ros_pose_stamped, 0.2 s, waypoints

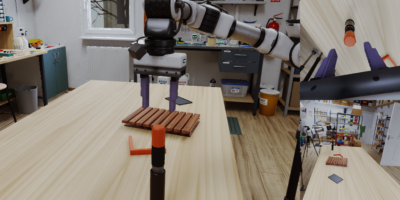R 677 415 291, 0 0 -100, 97 -23 0, 56. Base. Camera 604 1042 494, 14 -95 -29, -99 -15 1
pose: {position: {x: 0.6769, y: 0.4150, z: 0.2914}, orientation: {x: -0.786, y: -0.619, z: -0.001, w: 0.000}}
gripper: {position: 0.0557}
base: {forward: 0.0000, left: 0.0000, turn_left: 0.000}

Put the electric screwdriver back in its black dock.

finished: true
